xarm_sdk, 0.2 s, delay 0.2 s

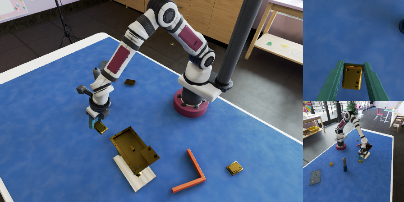R 424 -184 88, 8 -31 -95, -99 -13 -4, 37. Camera 628 296 724, -51 -46 -73, -68 73 2
arm.set_servo_cartesian([424.2, -184.3, 87.7, -177.4, -18.8, -83.5])
arm.set_gripper_position(397)

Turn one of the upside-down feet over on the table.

arm.set_servo_cartesian([351.4, -166.3, 131.6, -178.4, -41.1, -81.9])
arm.set_gripper_position(334)
